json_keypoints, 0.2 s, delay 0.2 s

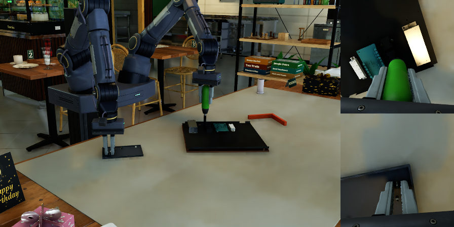R 421 -313 16, 0 0 -100, -70 -71 0, 11. L 530 124 141, 0 -1 -100, -96 -27 0, 31. Base. Camera 1395 -1073 546, -63 71 -30, 75 67 1
{"right": {"points": [421.1, -313.3, 136.3, 431.6, -302.2, 16.2, 409.8, -324.3, 16.3]}, "left": {"points": [529.7, 124.9, 261.5, 504.9, 117.3, 141.6, 554.3, 131.1, 141.4]}, "base": [0.0, 0.0, 0.000]}

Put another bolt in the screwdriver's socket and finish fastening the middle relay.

{"right": {"points": [421.9, -314.3, 137.7, 436.9, -307.0, 17.8, 414.9, -328.9, 17.7]}, "left": {"points": [529.3, 125.2, 265.1, 519.4, 121.4, 145.1, 539.1, 126.9, 145.1]}, "base": [-0.1, -0.1, 0.000]}
